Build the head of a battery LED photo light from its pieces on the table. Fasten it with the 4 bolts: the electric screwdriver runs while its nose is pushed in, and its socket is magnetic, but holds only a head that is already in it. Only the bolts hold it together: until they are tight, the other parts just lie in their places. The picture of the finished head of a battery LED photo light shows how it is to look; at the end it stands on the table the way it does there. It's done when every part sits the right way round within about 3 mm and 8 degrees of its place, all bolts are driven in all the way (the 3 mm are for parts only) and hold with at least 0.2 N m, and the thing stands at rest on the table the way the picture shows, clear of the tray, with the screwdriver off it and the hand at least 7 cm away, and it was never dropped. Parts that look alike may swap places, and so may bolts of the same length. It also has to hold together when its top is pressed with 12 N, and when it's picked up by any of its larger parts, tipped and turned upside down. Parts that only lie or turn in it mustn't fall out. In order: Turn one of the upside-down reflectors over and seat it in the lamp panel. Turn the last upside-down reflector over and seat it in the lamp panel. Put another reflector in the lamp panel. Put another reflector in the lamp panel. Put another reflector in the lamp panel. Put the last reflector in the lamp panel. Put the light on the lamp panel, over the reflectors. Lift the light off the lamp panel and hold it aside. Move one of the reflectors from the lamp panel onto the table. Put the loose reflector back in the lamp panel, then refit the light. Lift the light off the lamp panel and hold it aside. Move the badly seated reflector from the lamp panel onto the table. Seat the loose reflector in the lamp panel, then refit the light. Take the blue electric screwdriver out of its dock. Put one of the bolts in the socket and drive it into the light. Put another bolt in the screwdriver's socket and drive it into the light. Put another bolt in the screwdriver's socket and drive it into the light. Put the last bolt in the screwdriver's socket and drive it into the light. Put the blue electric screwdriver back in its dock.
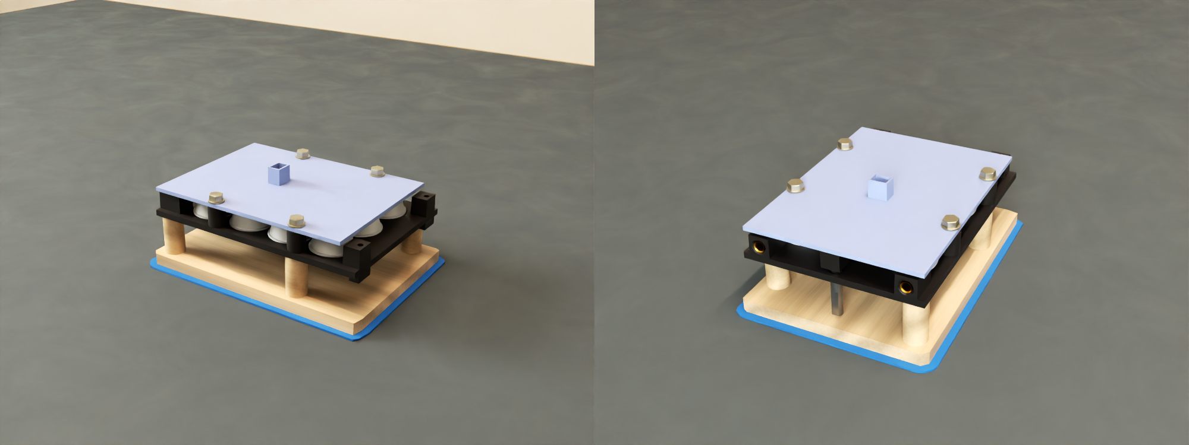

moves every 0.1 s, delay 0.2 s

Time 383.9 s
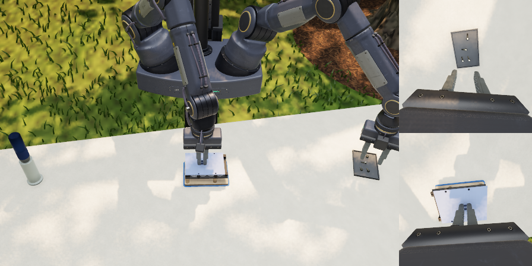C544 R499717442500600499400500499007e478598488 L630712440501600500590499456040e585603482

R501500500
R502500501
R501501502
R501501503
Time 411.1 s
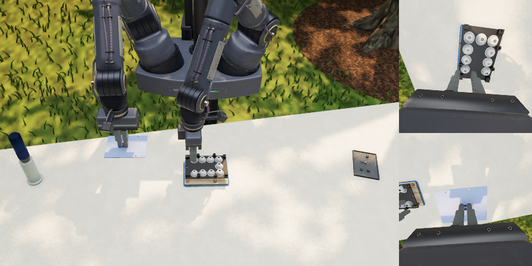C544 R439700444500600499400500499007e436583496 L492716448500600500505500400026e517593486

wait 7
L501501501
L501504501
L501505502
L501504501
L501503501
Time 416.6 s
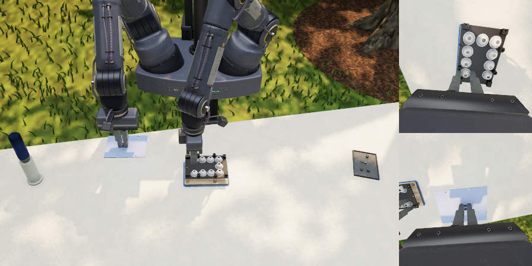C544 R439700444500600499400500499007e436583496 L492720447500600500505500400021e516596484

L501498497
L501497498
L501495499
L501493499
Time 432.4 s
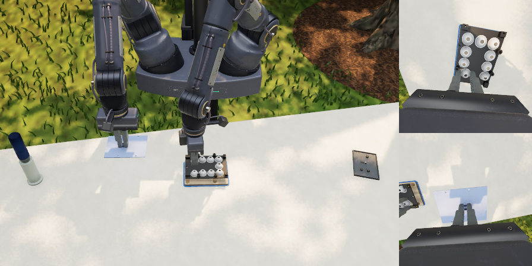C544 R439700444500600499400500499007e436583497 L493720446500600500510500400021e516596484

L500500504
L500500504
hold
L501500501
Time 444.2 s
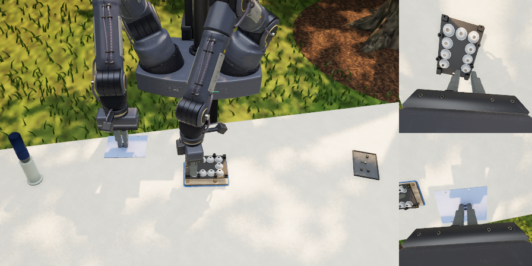C544 R439700444500600499400500499007e436583497 L492717434499600500518500402026e516600481

L501503501
L501503500
L501503501
L501503501
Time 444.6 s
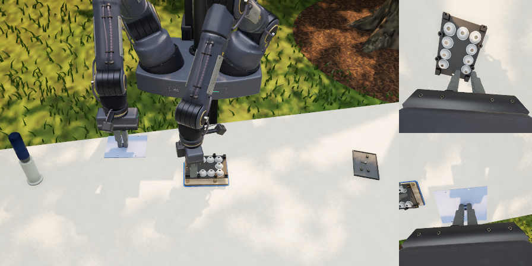C544 R439700444500600499400500499007e436583497 L492718434500600500521499402026e515601481

L501503502
L500503502
L500503501
hold
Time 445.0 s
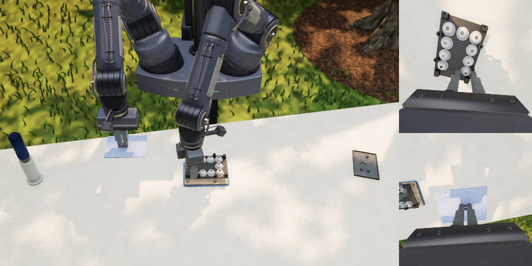C544 R439700444500600499400500499007e436583497 L492720434500600500521500402026e515602480

hold
hold
hold
hold
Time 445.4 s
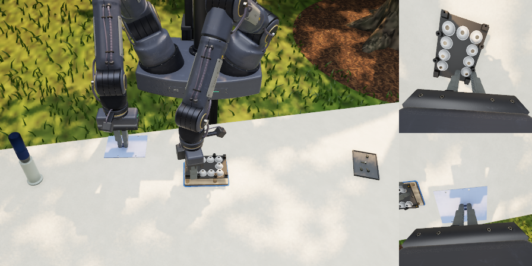C544 R439700444500600499400500499007e436583497 L492721434500600500521500402026e514602480

L501499501500500500496
hold
hold
hold
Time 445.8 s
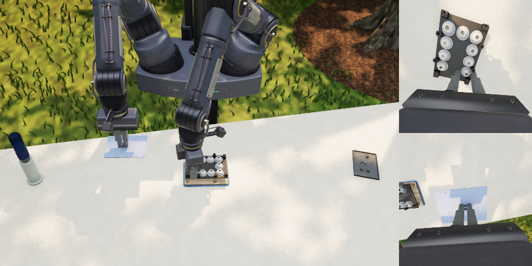C544 R439700444500600499400500499007e436583497 L492721434500600500521500402026e514602480

hold
L500500501500500501496
hold
L500499501500500500496
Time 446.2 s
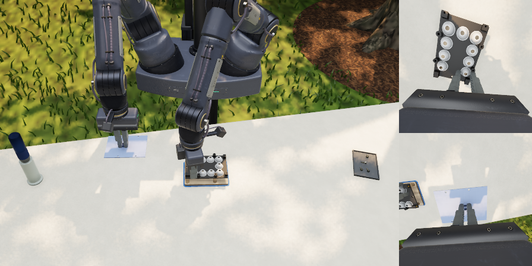C544 R439700444500600499400500499007e436583497 L492721434501600500521500402022e514602480

hold
hold
hold
hold
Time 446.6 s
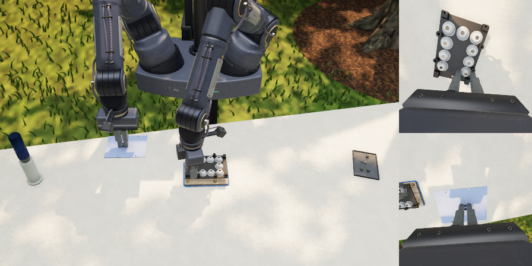C544 R439700444500600499400500499007e436583497 L492721434500600500521500402021e514602480

hold
hold
hold
hold
hold
L500498501
hold
L500498501
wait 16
L500499501499500500516
hold
hold
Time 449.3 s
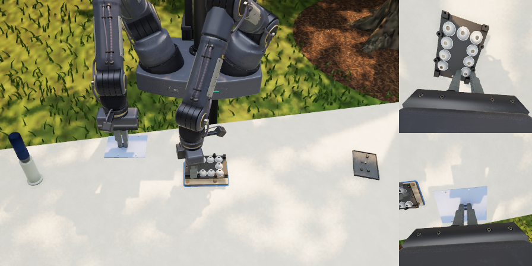C544 R439700444500600499400500499007e436583497 L492720434500600500521500402021e515602480

hold
hold
hold
hold
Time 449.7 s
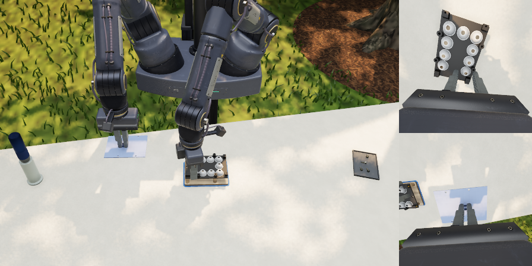C544 R439700444500600499400500499007e436583497 L491720434500600499521499402038e514602480

hold
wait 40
R500493501 L501492501
R500483501 L501481501
R505476500 L506474501500497501500
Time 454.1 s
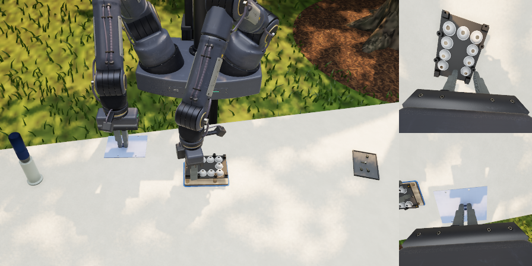C544 R439700444500600500400500499007e436583497 L492720434500600499521499402037e514602480

R513477499 L514473502500494500506
R525486497 L528479502500492500500
R538496495 L541487502500491500500e520486504
R547503494 L550494502501491500500
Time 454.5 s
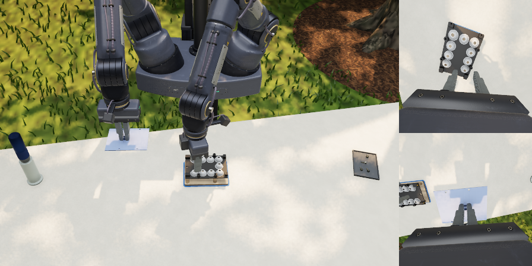C544 R443691444500600499400500499007e437579501 L495710434500600499526499403037e518596484

R550504494 L552497504500491500505
R553505493 L555498504500490500497
R554504492 L554498504500490500500
R553504492500499500500 L555498503500491500500
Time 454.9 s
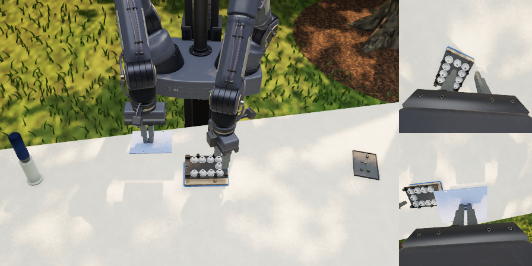C544 R462693441500600500400500499007e446581498 L516708435500600499539499408043e528590485

R551504492 L556499503500491500507e526497500
R548506493 L554498503500491500500
R546508494 L554496503500491499500
R538513497 L554496502500491499500
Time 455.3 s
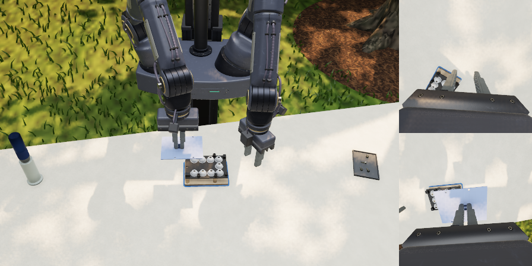C544 R485695437500600500400500498007e459585493 L540707436500600499552500414040e541587485

R526521499 L554498501500490500500
R513524500 L553499501500490500500
R504522501 L554498503500491500500
R499513501 L553497504500491499500
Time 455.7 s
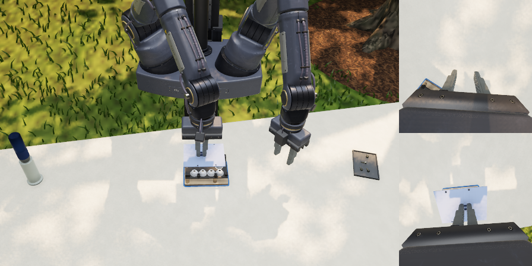C544 R499702436500600500400500498007e470592490 L563706437500600499563500423040e553586486

R498504501 L551497503500491499500
L552497503500490500500e521507497
R499500501 L553497503500490500500
L554497504500491500500
